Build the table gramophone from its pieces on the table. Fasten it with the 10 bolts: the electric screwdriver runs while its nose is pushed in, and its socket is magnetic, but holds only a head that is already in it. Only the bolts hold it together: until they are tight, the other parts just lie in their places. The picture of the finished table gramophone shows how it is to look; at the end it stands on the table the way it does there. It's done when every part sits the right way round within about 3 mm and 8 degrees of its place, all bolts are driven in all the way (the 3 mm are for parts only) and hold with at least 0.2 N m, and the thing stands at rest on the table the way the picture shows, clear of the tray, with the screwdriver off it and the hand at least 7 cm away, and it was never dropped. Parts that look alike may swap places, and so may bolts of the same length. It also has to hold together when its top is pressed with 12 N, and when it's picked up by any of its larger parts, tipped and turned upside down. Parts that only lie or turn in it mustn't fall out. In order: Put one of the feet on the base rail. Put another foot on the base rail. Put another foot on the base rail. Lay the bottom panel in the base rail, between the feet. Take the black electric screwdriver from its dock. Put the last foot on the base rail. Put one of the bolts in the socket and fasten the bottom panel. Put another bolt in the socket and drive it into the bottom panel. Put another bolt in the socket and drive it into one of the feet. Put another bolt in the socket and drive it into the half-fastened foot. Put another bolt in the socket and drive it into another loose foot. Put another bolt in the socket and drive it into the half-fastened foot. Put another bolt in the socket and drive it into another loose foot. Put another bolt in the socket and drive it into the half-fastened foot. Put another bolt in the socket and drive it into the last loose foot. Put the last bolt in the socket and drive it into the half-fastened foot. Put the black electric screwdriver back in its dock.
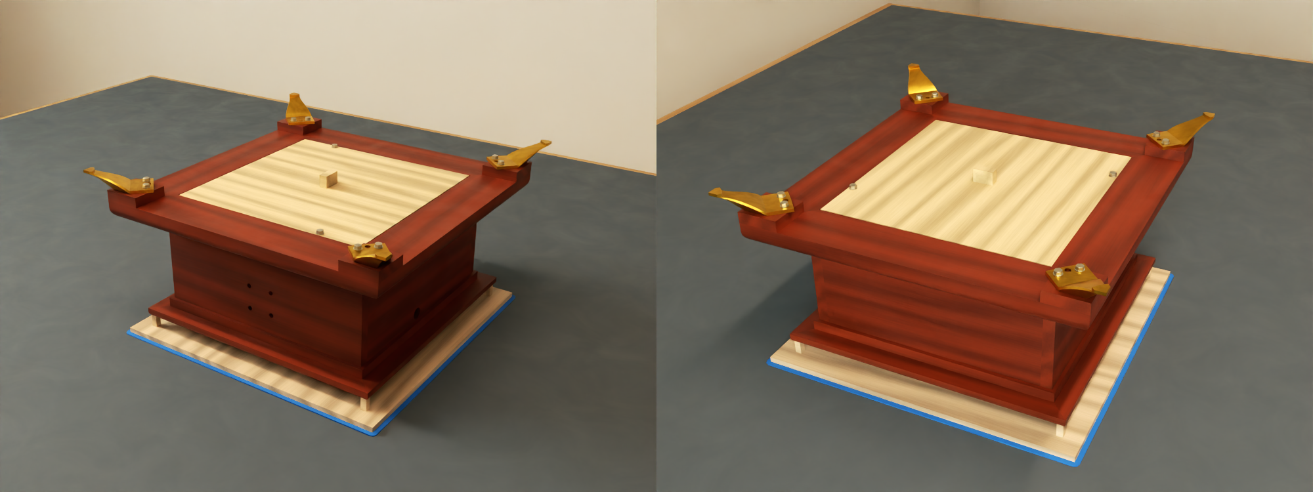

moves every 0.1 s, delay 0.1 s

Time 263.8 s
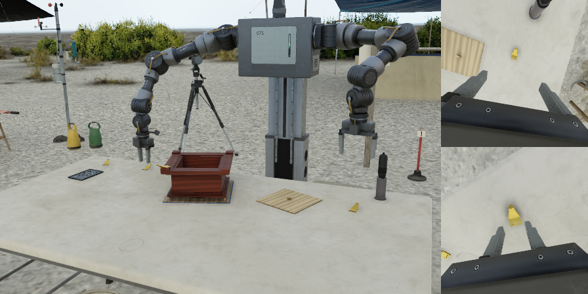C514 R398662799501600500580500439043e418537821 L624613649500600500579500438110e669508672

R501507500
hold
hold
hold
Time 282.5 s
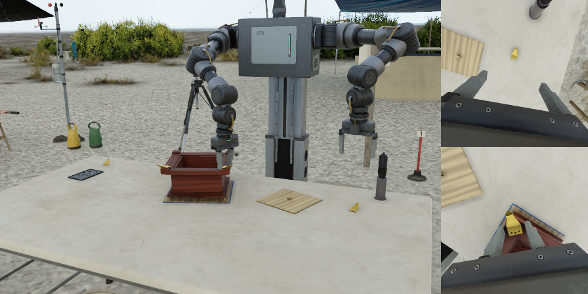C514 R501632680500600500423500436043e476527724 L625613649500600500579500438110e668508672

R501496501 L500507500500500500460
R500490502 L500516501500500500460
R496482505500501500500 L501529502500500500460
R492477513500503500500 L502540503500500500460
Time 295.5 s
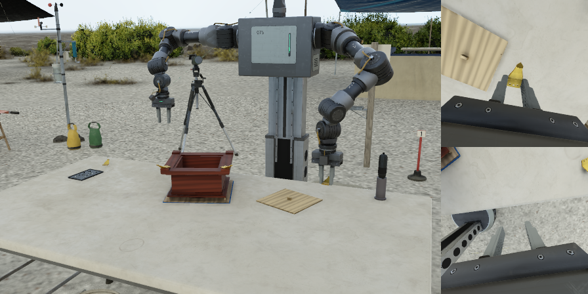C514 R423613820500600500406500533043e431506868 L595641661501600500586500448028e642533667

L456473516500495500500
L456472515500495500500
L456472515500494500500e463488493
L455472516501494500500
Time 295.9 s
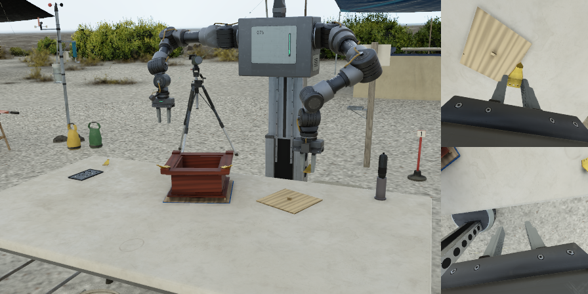C514 R423613820500600500406500533043e431506868 L578630668500600500589500455028e630529665

L455472517501495499500
L454471516501495499500
L456471515500495500500
L459473515500495500500e459478501
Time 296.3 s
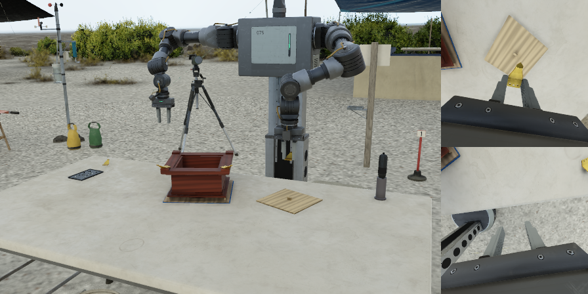C514 R423613820500600500406500533043e431506868 L560619674501600501592500462028e613524664

L468478512
L478485508500498500500
L489493505
L496497502500499500500
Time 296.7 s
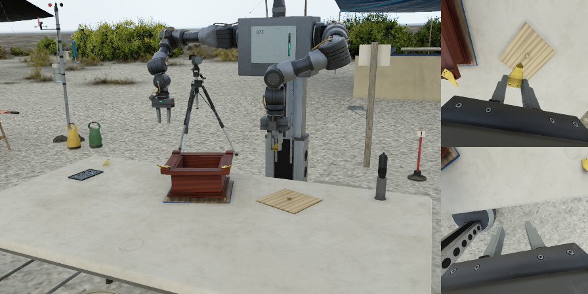C514 R423613820500600500406500533043e431506868 L550613678501600501594499465028e603519665

hold
hold
hold
hold
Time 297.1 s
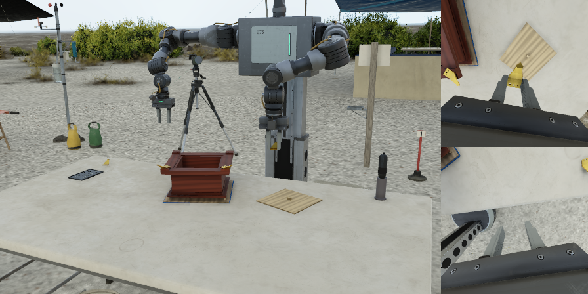C514 R423613820500600500406500533043e431506868 L550612678501600501594499465028e603519665

hold
B499500500
B491500500
B477500500
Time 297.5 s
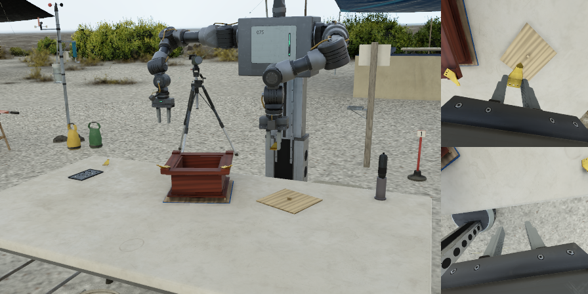C514 R423613821500600500406500533043e432506869 L550613679501600501594499465028e604519666

B463500500
B452500499
B445500499
R502499504 B445500499
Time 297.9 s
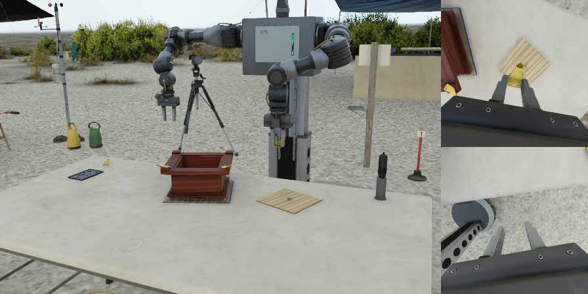C514 R432613839500600500406500534043e440506887 L559613697501600501594499465028e612519684

R500500500 B452500500
B462500500
R498501494 B477500500
B492500498
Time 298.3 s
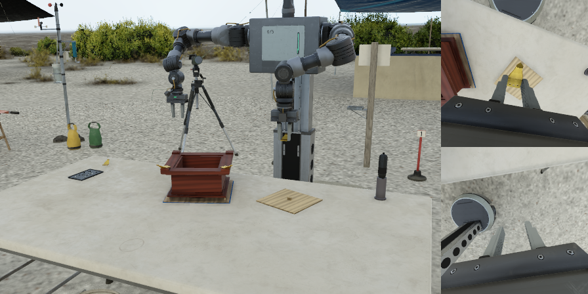C514 R439613855500600499406500534043e447506902 L566612713501600500594499465028e619519699

R499500501501501499500e504503505 L495502497501501500500 B500500489
R501500510501503499500 L488501498501503500500 B501500475
R503500524500505500500 L480500504500505500500 B500500461
R506501535499506500500 L475498510499506500500 B500500448
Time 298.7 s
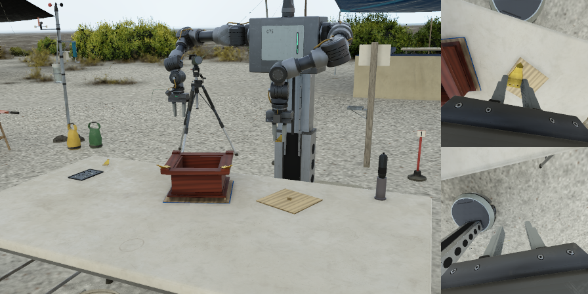C514 R441612867500600501410500543043e455506915 L554613713501600502590500456028e606519698

R509501537499506500500 L474497513499506500500 B500500438
R510500532500506500500 L477498511500505500500e475496510 B500500431
R509499521500504500500 L482500507500504500500 B500500428
R508499513500503500500 L488501504500503500500 B500500426
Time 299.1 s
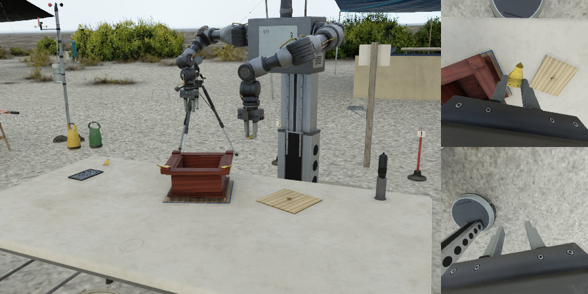C514 R457613908500600500425500566043e485505946 L523612729501600500575499434028e570518703

R506499507 L494500503500502500500 B500500428
R502500502 L500499501 B500500434
R497500496500499501500 L505499497500499501500 B500500442
R490500488500497501500 L510500492500497500500 B500500454
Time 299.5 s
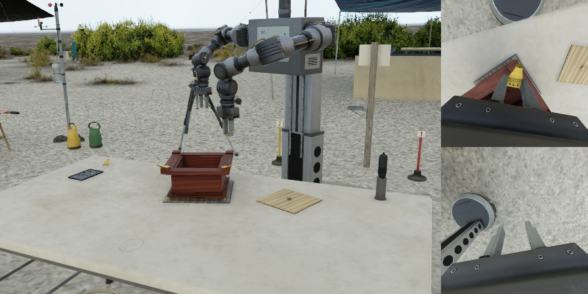C514 R475613934500600499440500580043e511504965 L503612745501600500559499419028e544518710

R485499480500496500500 L514501486500496500500 B500500466
R481498474501495500500 L518501481501495500500 B500500481
R478499472501494500500 L520501478501493500500
R479499474500493500500 L520500480500493500500
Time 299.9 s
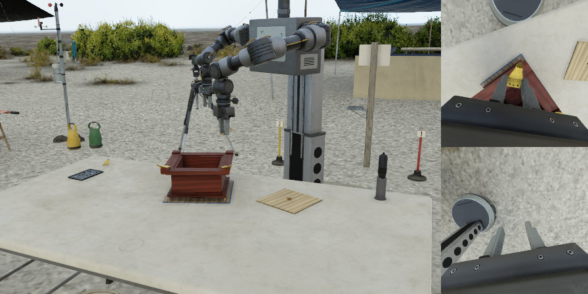C514 R475613933500600500440500580043e509505967 L503612745501600500559500419028e542518707

R484500480500495500500 L516500486500495500500
R491500489500497500500 L510500493
R496500495 L505500498500499499500
R499500499
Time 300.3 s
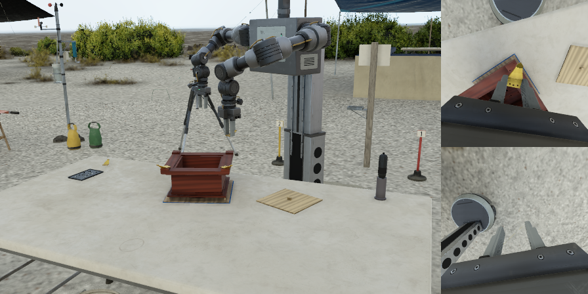C514 R470613927500600500436500577043e502506965 L508613741501600501563500422028e546518702

hold
hold
hold
hold
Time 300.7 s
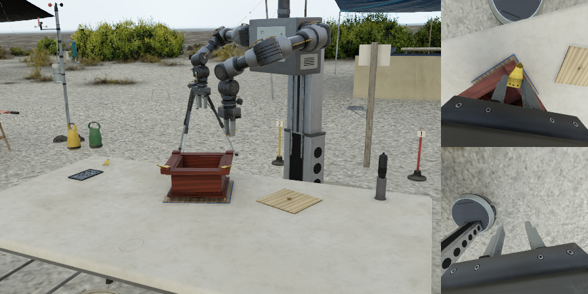C514 R470613927500600500436500577043e502506965 L508613741502600500563499423028e546518703

L500499500
hold
L500500500
hold
hold
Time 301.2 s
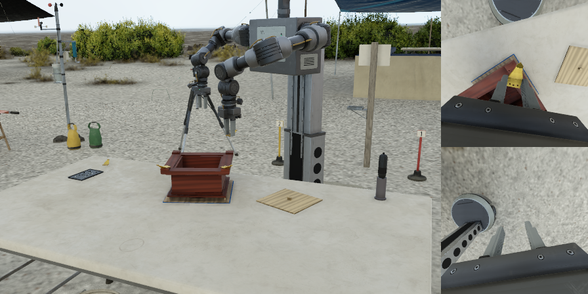C514 R470613927500600500436500577043e502506965 L508613741502600500563499423028e546518703

hold
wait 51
L500502500
L499507500
L498514501
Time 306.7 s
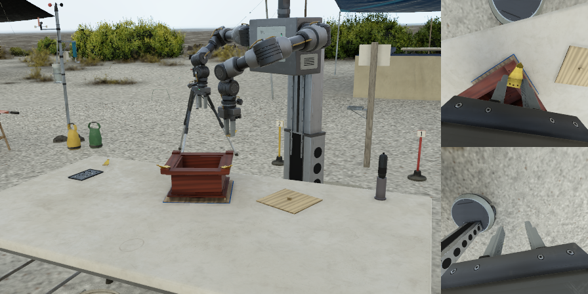C514 R470613927500600500436500577043e502506965 L507614741502600500563499423028e546519703

L497522501
L497526501
L498525501501500500500
L499521500
